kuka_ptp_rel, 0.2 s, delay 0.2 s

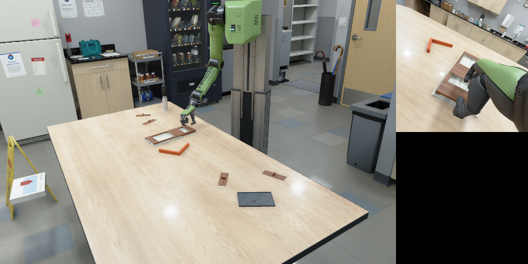R joints -21 10 79 -10 29, 344 -229 34, 22 15 -96, 94 -31 16, 26, tips 16 19 106, 16 75 108, 6 44 74, -10 40 66. Torso joints 917. Base. Camera 1815 860 778, -76 -52 -40, -55 83 -4

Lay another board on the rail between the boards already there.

PTP_REL {A1 -0.20, A2 0.16, A3 0.73, A4 -0.59, A5 0.20}
GRIP(26.1)
